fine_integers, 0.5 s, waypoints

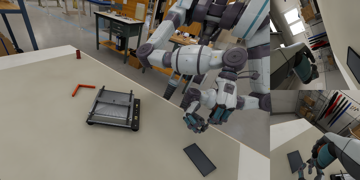R 530 259 270, -1 2 -100, 98 21 0, 22, tips 21 35 153, 34 76 154, 9 79 154. L 532 262 163, 49 86 -14, -86 45 -23, 2, tips 24 -42 133, 27 -75 135, 9 -54 92. Base. Camera 1074 167 652, -68 -42 -60, -61 78 15
53016,25855,27017,-19585,-24312,-236,2164,2140,3530,15331,3445,7612,15418,874,7857,15419,53175,26191,16285,-10492,14003,6043,202,2422,-4212,13325,2665,-7478,13498,900,-5430,9210,0,0,0

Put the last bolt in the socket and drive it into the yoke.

52953,25956,30180,-19587,-24314,-243,670,2282,6039,14526,3246,6652,15122,861,6517,14821,53132,26175,16304,-10489,14002,6045,165,2433,-4269,13325,2677,-7429,13497,800,-5430,9310,11,-14,-1
